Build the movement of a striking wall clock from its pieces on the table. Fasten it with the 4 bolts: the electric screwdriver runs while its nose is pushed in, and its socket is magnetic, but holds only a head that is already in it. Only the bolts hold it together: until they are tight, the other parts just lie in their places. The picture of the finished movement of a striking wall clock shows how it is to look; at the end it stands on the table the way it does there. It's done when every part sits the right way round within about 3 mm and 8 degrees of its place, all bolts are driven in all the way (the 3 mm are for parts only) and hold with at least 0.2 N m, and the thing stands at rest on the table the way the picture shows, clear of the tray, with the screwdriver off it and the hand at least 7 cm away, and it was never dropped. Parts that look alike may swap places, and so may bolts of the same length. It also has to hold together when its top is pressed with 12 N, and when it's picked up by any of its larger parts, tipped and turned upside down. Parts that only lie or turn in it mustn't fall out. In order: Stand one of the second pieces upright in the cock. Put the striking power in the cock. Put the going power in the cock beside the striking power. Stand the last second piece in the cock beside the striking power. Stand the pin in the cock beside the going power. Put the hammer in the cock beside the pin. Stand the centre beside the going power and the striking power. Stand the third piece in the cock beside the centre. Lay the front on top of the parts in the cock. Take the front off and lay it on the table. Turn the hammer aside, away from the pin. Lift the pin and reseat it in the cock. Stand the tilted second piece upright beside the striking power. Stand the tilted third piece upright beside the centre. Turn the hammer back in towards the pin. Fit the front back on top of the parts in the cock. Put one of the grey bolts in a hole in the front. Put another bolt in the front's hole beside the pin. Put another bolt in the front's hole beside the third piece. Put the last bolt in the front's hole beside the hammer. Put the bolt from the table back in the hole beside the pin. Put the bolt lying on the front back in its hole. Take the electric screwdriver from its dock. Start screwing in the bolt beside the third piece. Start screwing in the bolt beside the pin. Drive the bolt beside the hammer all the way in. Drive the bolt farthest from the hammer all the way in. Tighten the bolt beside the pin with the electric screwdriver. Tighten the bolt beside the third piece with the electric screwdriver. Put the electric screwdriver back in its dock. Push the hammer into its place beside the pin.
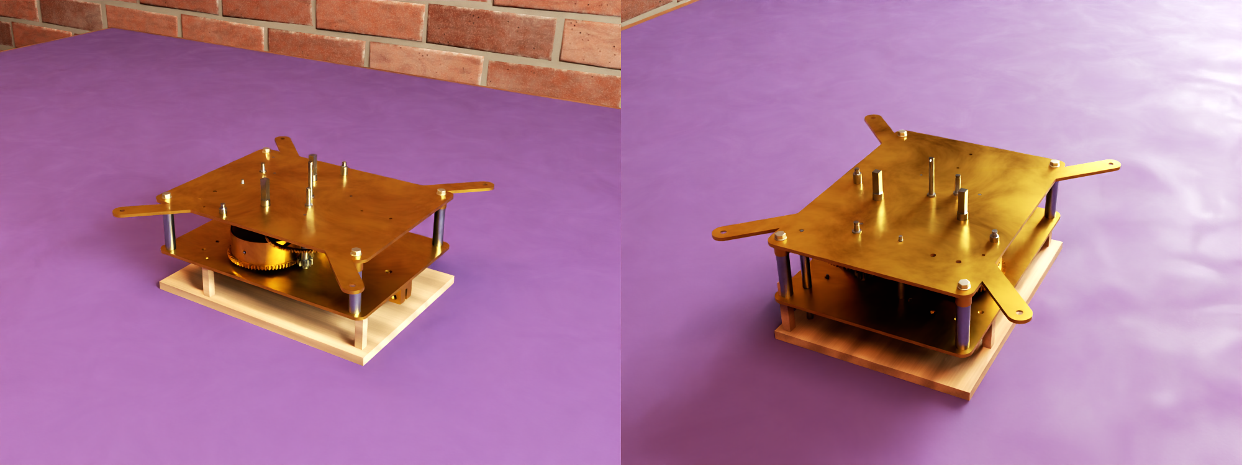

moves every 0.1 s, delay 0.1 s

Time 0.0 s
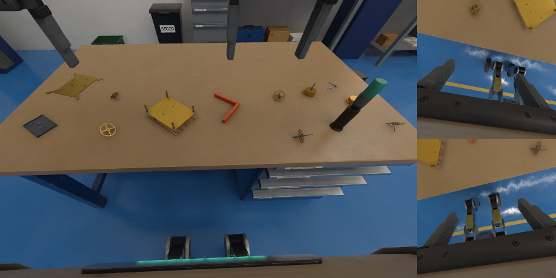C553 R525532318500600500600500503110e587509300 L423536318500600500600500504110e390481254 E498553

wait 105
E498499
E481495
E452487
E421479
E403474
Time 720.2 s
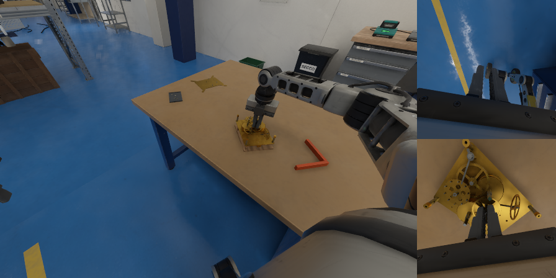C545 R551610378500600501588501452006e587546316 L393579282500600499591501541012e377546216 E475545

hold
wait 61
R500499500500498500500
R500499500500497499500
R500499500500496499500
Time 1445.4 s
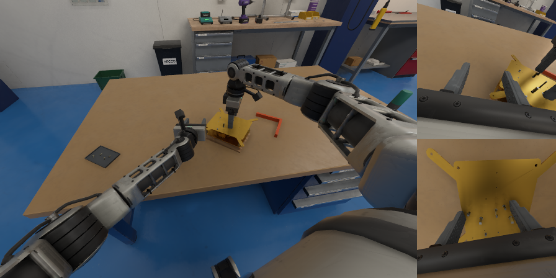C545 R526606383501600499470500405081e566546324 L487601378512526596599493490060e442576265 E475545

R501503500500500500497
R501503500500500500500
R500503500
hold
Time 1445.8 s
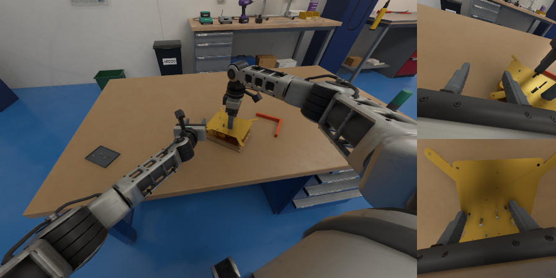C545 R526607383501600500469501405078e566546324 L487601378512526596599493490060e442576265 E475545

hold
R500500500500500500460
R500500500500500500460
R500500500500500500490
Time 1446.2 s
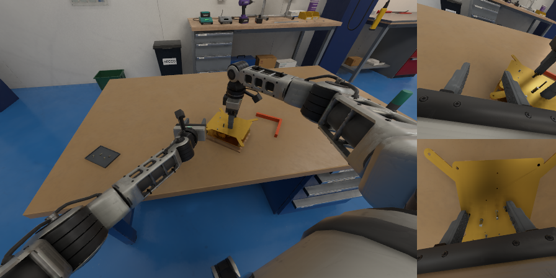C545 R526608383501600500469501405071e566546324 L487601378512526596599493490060e442576265 E475545

R500500500500500500490
R500500500500500500490
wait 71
R500499500
R500498500
hold
R500497500499501500500
R499497499
hold
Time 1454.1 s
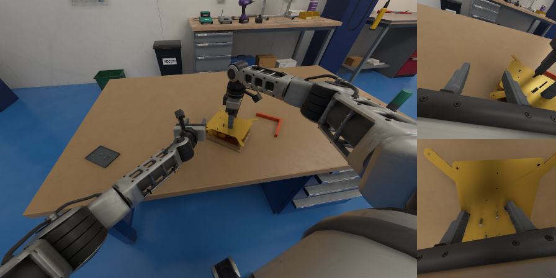C545 R526607383502600499468500405071e566546324 L487601378512526596599493490060e442576265 E475545

R499498499
hold
hold
hold
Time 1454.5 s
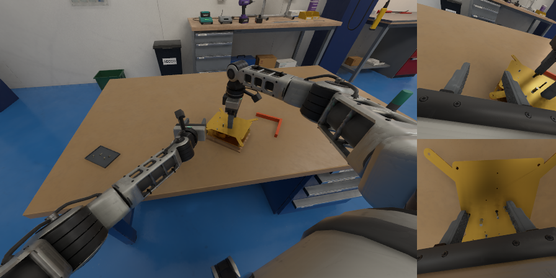C545 R526607383502600499468500405071e566546324 L487601378512526596599493490060e442575265 E475545

hold
hold
hold
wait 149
R500498500499501500500
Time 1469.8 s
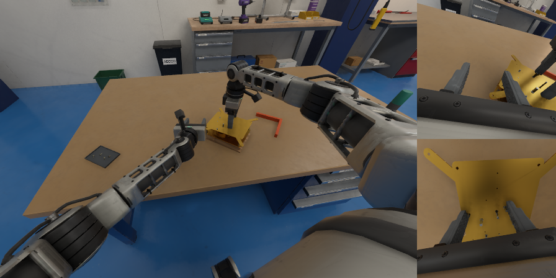C545 R526607383502600499468500405071e566546324 L487601378512526596599493490060e442575265 E475545

R500498501
R500498501
R501497500
hold
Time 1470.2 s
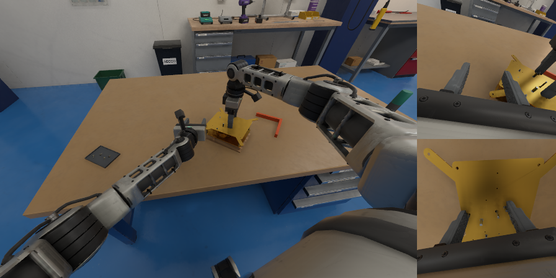C545 R526607383502600498467499405071e565546324 L487601378512526596599493490060e442575265 E475545

hold
hold
hold
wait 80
R499498500
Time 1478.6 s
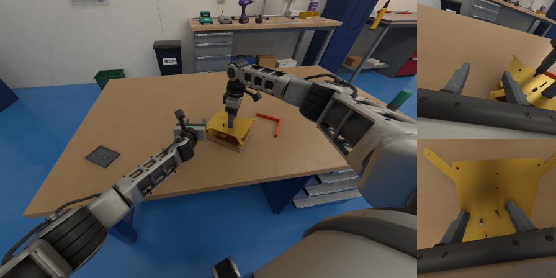C545 R526607383502600499467499405071e566546324 L487601378512526596599493490060e442575265 E475545

R499499500
R498499499
hold
hold
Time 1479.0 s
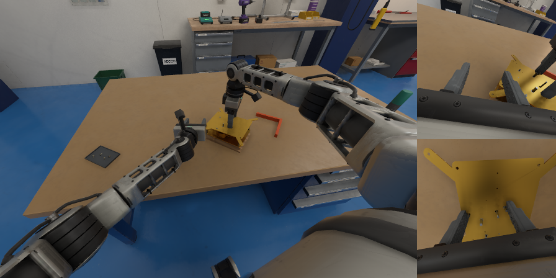C545 R526607383502600499467499406071e565546324 L487601378512526596599493490060e442575265 E475545

R499499500500500501500
hold
hold
hold
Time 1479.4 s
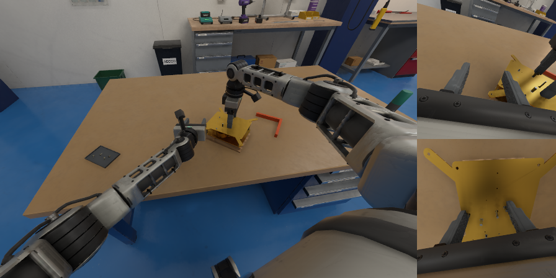C545 R526607383501600499467499406071e565546324 L487601378512526596599493490060e442575265 E475545

hold
hold
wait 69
R499498499
R499497499
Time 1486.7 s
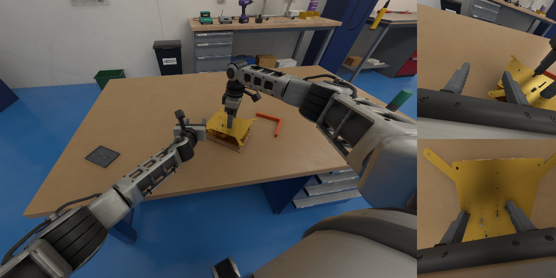C545 R526607383501600499467499406071e565546324 L487601378512526596599493490060e442575265 E475545

hold
hold
R500498500
R500497500
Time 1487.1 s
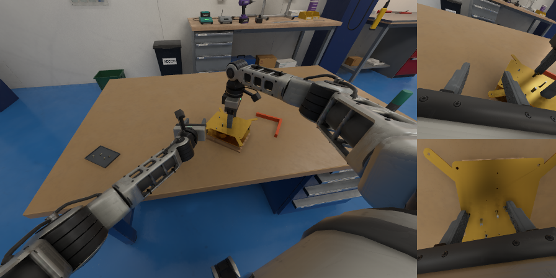C545 R525607383501600499467499406071e566546324 L487601378512526596599493490060e442575265 E475545

hold
R500496500
R500496500
R500496500
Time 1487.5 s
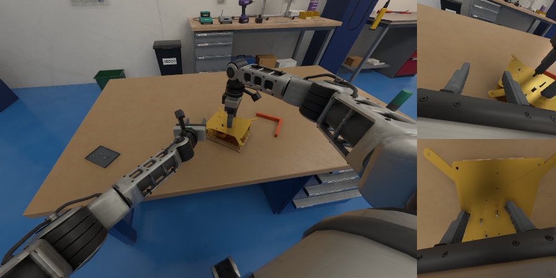C545 R525606383501600499467499406071e566546324 L487601378512526596599493490060e442575265 E475545

R501496500
R501496499
R501496499
hold
